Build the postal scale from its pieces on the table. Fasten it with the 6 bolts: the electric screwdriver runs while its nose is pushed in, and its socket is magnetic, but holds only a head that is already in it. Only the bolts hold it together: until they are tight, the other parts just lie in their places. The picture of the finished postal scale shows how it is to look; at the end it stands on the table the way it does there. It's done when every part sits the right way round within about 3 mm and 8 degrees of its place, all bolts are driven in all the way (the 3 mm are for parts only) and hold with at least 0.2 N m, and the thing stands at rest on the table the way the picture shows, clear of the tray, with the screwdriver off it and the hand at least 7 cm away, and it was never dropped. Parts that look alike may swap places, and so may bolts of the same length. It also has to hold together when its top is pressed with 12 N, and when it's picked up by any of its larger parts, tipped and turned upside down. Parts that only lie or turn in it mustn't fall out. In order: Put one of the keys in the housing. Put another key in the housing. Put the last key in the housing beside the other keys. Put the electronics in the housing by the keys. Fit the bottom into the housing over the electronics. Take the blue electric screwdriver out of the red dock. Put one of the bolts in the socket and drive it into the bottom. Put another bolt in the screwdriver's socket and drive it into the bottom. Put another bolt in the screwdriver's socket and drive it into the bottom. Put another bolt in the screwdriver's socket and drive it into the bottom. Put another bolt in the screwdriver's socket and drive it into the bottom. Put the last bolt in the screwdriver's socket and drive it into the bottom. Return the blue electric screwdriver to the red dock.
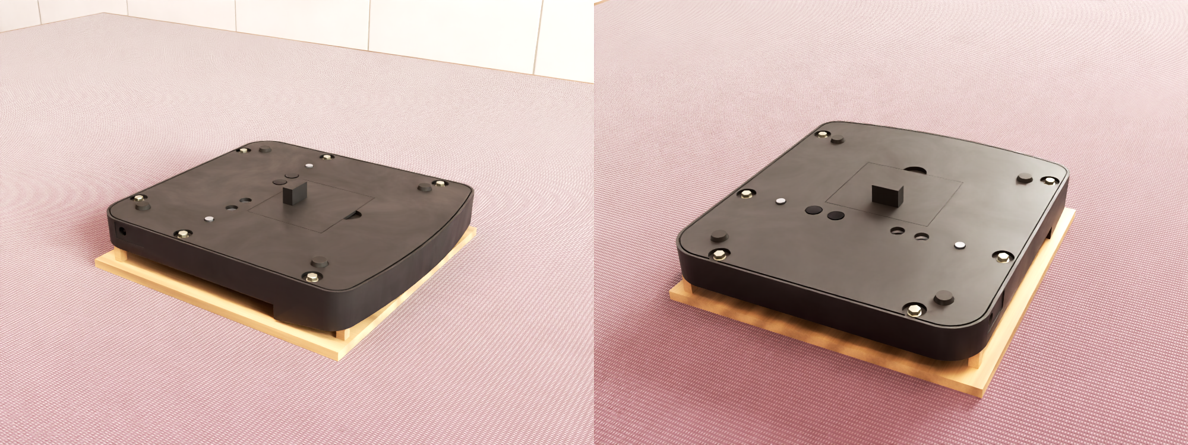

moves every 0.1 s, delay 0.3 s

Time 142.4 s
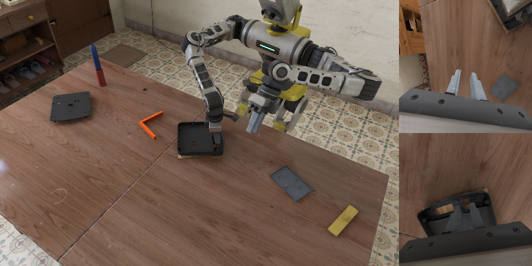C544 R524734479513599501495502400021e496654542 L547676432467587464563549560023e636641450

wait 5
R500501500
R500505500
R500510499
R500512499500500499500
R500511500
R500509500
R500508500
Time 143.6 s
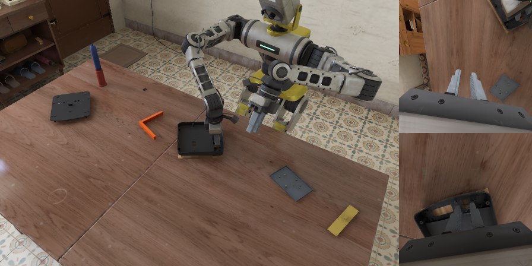C544 R524739478514599501495502400021e496657542 L547676432467587464563549560023e636641450

R499506501
R499504501
R499502501
hold
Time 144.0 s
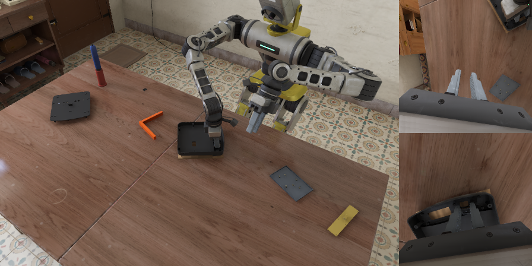C544 R524741479514599501495502400021e496659542 L547676432467587464563549560023e636641450

R500500500
hold
hold
hold
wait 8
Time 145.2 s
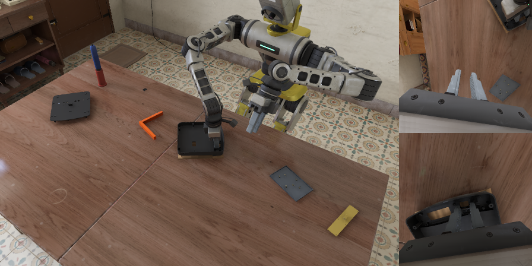C544 R524742479514599501495502400021e496659542 L547676432467587464563549560023e636641450

hold
R500500500499501500500
R500500499498501500500e499496501
R499500499498500500500
hold
R500501500499500499500
hold
R500500500500500500500
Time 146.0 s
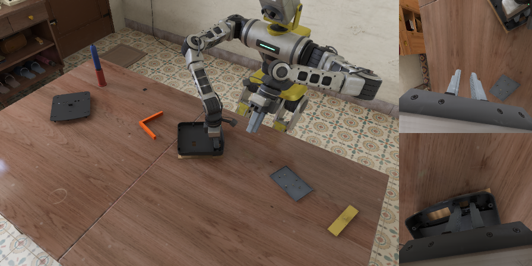C544 R524742478514599498494499400021e496658542 L547676432467587464563549560023e636641450

hold
hold
hold
hold
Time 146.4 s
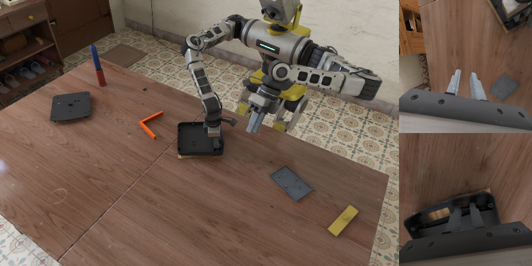C544 R524742478515599498494499400021e495658542 L547676432467587464563549560023e637641450

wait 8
R500500501501500500500
R500500501502500499500
R500500500502500499500
R501500500
hold
hold
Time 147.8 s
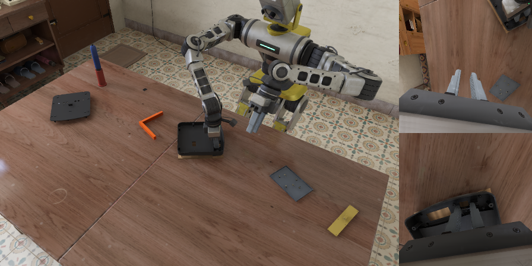C544 R524742479516599500494501400021e496659542 L547676432467587464563549560023e637641450

hold
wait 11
R499500500499500501500
R499501500498500502500
hold
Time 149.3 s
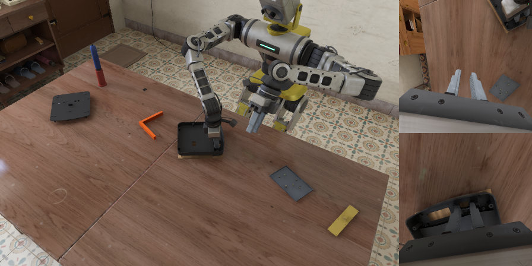C544 R524742479516599500494501400021e496659542 L547676432467587464563549560023e636641450

hold
hold
hold
hold
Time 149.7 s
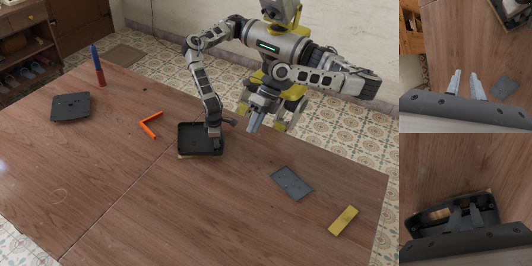C544 R524742479514599499494499400021e496658542 L547676432467587464563549560023e637641450

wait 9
R500500500500500500505
hold
R500497500500500500497
R500491500
R500487500
R500487500
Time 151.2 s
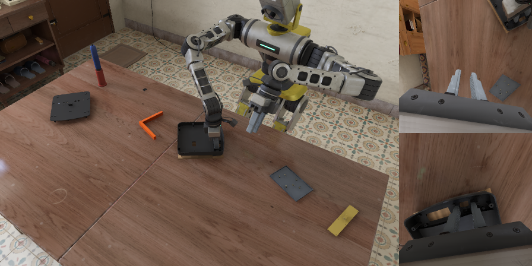C544 R524742479514599499494499400023e496658542 L547676432467587464563549560023e636641450

R500489499
hold
hold
hold
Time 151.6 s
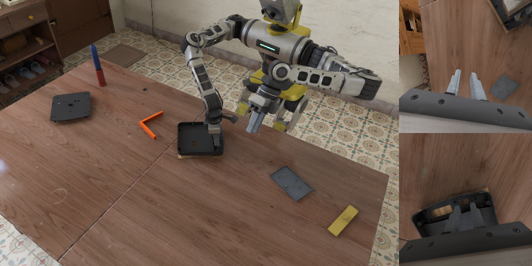C544 R523736478514599498494499400023e495655543 L547676432467587464563549560023e636641450

hold
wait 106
R498495501
R496489503500501500504
R484489511501503500500
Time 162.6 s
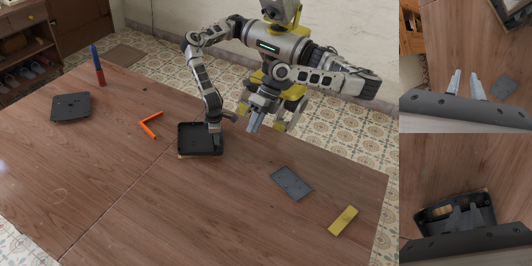C544 R524736478514599499494499400023e495654543 L547676432467587464563549560023e636641450

R469492520501505501500
R459493526501506501500
R458491528501507501500
R458491529502507501500
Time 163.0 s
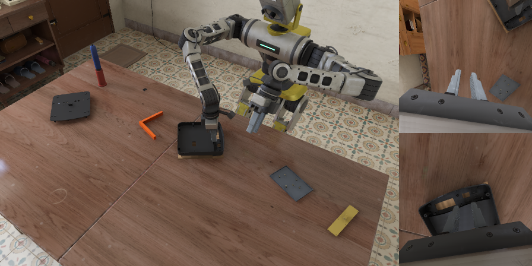C544 R516732483513599499490500400027e490651548 L547676432467587464563549560023e637641450

R458491530501507502500
R458493531501507502500
R459495531501507501504
R460495530502507501500e491494530
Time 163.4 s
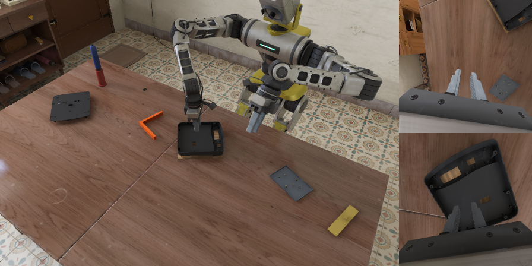C544 R498728496511599499480501402027e481647563 L547676432467587464563549560023e637641450

R461493530502507501500
R462494530501507501500
R462497532501507502500
R464499534501507502500e493506532
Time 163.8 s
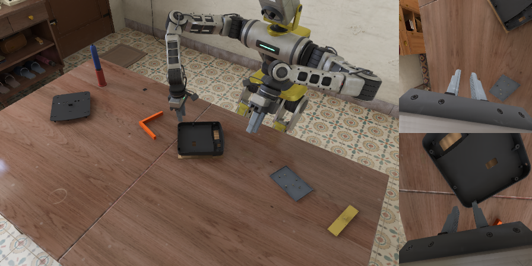C544 R480726509509600499469502405031e476645577 L547676432467587464563549560023e636642450

R468500536501507502503
R471502537501507501500
R472504537501507501497
R473507539501508502500e499512534
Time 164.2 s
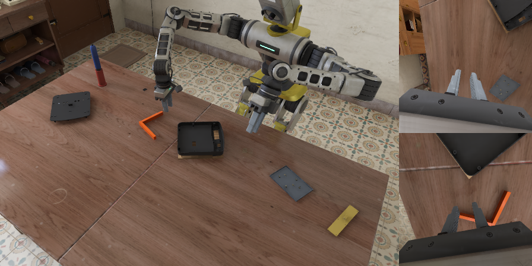C544 R464725524507600499459502409034e473647592 L547676432467587464563549560023e636641450

R475508542501507502500
R476510545501507501500
R476511545500507501500
R475511545500507502500
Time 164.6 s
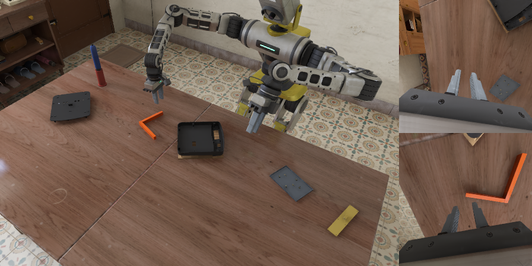C544 R452727541505600500449502414031e473651606 L547676432467587464563549560023e636641450

R475510546501507502500e508512529
R476510545501507501503
R477509542501507501500
R477509540501507502497
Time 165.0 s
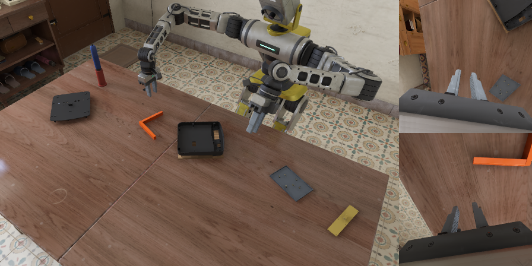C544 R441732561503600500440501420031e476655620 L547676432467587464563549560023e636642450

R477510540500507502500
R481507533500506501500
R487504523500504501500
R493502512
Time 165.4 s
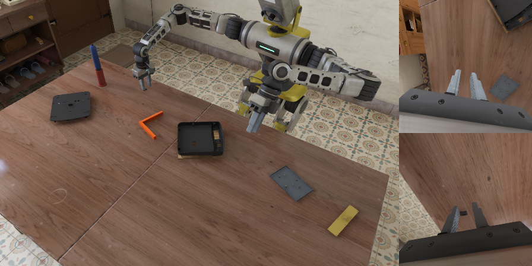C544 R431736580501600500432500427031e479659629 L547676432467587464563549560023e636642450

hold
R500500500501500500503
hold
R500500500500500500497
